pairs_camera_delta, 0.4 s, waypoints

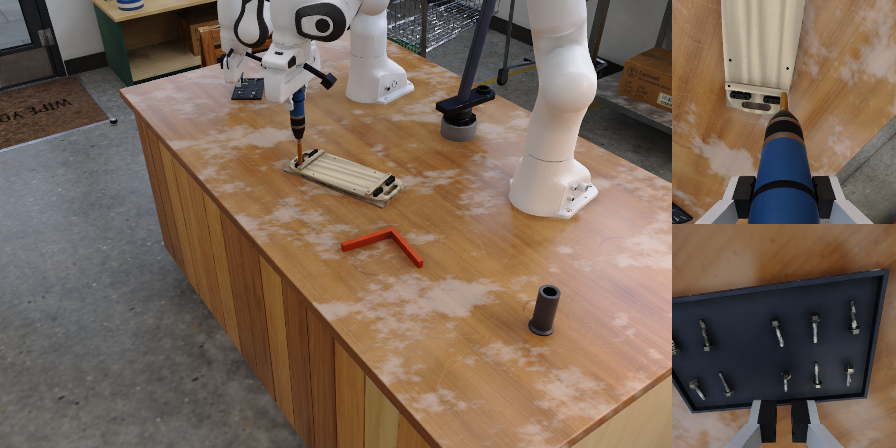R -310 -460 2073, 0 79 61, -14 60 -79, 10. L -97 -300 1562, 3 80 60, -46 55 -70, 37. Camera 917, -2 -80 -60

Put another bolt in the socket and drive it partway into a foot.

R: position x=+0 y=+2 z=+1 grip=+1 | L: position x=+0 y=+0 z=+0 rotation rx=-0.4 ry=+0.1 rz=+0.1 grip=-37
